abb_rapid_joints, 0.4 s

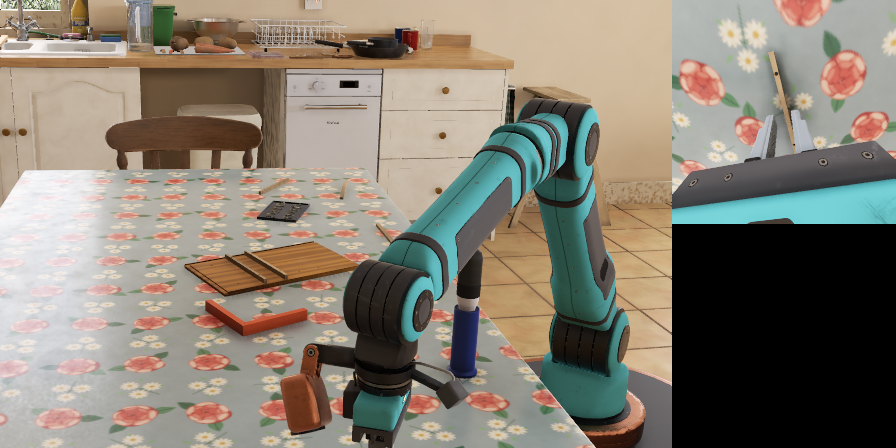R joints -16 33 72 0 75 73, 934 243 792, 0 0 -100, 85 53 0, 22. Base. Camera 1615 878 1395, -65 -70 -30, -74 68 3
MoveAbsJ [-15.6,32.8,71.6,0.0,75.2,73.3], vmax, fine, tool0;
g_MoveTo 22.0;
Set_base [0.0,0.0,0.0];

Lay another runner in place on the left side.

MoveAbsJ [-15.7,33.1,71.2,0.0,75.3,73.4], vmax, fine, tool0;
